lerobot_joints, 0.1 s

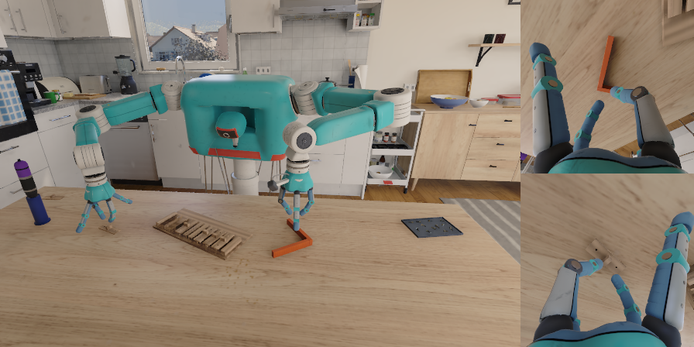R joints 60 59 -65 94 79 -81 -33, 483 -308 47, 0 0 -100, 18 98 0, 22, tips 0 -18 123, 95 0 110, 0 18 124, -90 0 114. L joints 71 73 -73 116 -92 80 -21, 414 300 124, 0 0 -100, 18 -98 0, 18, tips 0 15 123, 90 0 114, 0 -16 123, -96 0 109. Torso joints 408. Base. Camera 1090 404 535, -88 -27 -40, -28 96 -2
{"right_j1.pos": 59.8, "right_j2.pos": 59.1, "right_j3.pos": -65.0, "right_j4.pos": 94.1, "right_j5.pos": 78.6, "right_j6.pos": -80.9, "right_j7.pos": -33.0, "right_grip.pos": 17, "right_thumb_x.pos": 0.0, "right_thumb_y.pos": -17.6, "right_thumb_z.pos": 123.3, "right_index_x.pos": 94.8, "right_index_y.pos": 0.0, "right_index_z.pos": 109.8, "right_middle_x.pos": 0.0, "right_middle_y.pos": 17.8, "right_middle_z.pos": 123.7, "right_ring_x.pos": -90.0, "right_ring_y.pos": 0.0, "right_ring_z.pos": 113.8, "left_j1.pos": 71.0, "left_j2.pos": 72.9, "left_j3.pos": -72.7, "left_j4.pos": 116.2, "left_j5.pos": -91.6, "left_j6.pos": 80.2, "left_j7.pos": -21.4, "left_grip.pos": 14, "left_thumb_x.pos": 0.0, "left_thumb_y.pos": 15.3, "left_thumb_z.pos": 123.1, "left_index_x.pos": 90.0, "left_index_y.pos": 0.0, "left_index_z.pos": 113.8, "left_middle_x.pos": 0.0, "left_middle_y.pos": -15.6, "left_middle_z.pos": 123.5, "left_ring_x.pos": -96.1, "left_ring_y.pos": 0.0, "left_ring_z.pos": 108.7, "t1.pos": 407.6, "forward.pos": 0.0, "left.pos": 0.0, "turn_left.pos": 0.0}

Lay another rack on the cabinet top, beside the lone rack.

{"right_j1.pos": 59.9, "right_j2.pos": 58.5, "right_j3.pos": -67.4, "right_j4.pos": 92.9, "right_j5.pos": 78.3, "right_j6.pos": -78.5, "right_j7.pos": -33.2, "right_grip.pos": 17, "right_thumb_x.pos": 0.0, "right_thumb_y.pos": -17.7, "right_thumb_z.pos": 123.3, "right_index_x.pos": 96.6, "right_index_y.pos": 0.0, "right_index_z.pos": 108.1, "right_middle_x.pos": 0.0, "right_middle_y.pos": 17.9, "right_middle_z.pos": 123.6, "right_ring_x.pos": -93.9, "right_ring_y.pos": 0.0, "right_ring_z.pos": 110.3, "left_j1.pos": 71.2, "left_j2.pos": 73.0, "left_j3.pos": -72.6, "left_j4.pos": 116.2, "left_j5.pos": -91.4, "left_j6.pos": 80.3, "left_j7.pos": -21.4, "left_grip.pos": 14, "left_thumb_x.pos": 0.0, "left_thumb_y.pos": 16.3, "left_thumb_z.pos": 123.1, "left_index_x.pos": 93.8, "left_index_y.pos": 0.0, "left_index_z.pos": 110.3, "left_middle_x.pos": 0.0, "left_middle_y.pos": -15.7, "left_middle_z.pos": 123.4, "left_ring_x.pos": -95.5, "left_ring_y.pos": 0.0, "left_ring_z.pos": 109.0, "t1.pos": 406.1, "forward.pos": 0.0, "left.pos": 0.0, "turn_left.pos": 0.0}
